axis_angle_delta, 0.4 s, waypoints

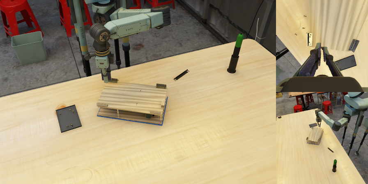R 631 -116 887, 0 0 -100, 91 -41 0, 6. Base. Camera 1618 -281 1713, -70 23 -68, 34 94 -3

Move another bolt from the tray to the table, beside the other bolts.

position: -1.0 10.0 -0.3; rotation: 0.00 0.01 1.00 29.7; gripper: 0.5
